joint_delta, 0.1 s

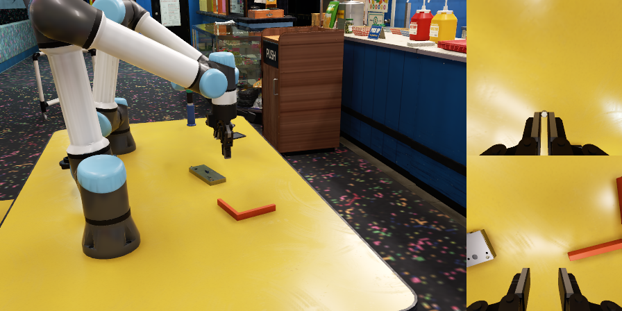R joints 14 -6 124 118 90 13, 420 -197 161, 1 0 -100, 0 -100 0, 29. L joints 20 14 113 112 109 -110, 465 212 97, -11 39 -91, -72 60 35, 6. Camera 168 -1568 618, 19 93 -32, 98 -21 -3

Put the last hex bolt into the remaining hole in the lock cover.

L511509479483432445498
